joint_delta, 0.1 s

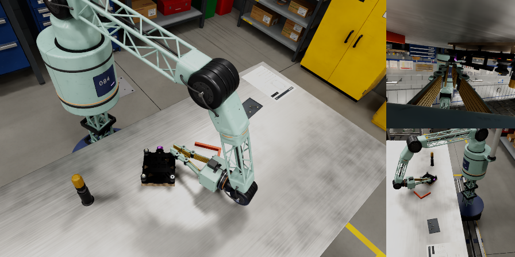R joints 6 90 67 0 107 2, 563 -59 81, -99 10 -8, -10 -99 3, 10. Torso joints 303. Base. Camera 876 -629 1011, -26 59 -76, 86 50 9

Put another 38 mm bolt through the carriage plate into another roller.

R500500500500500500515 B500500500
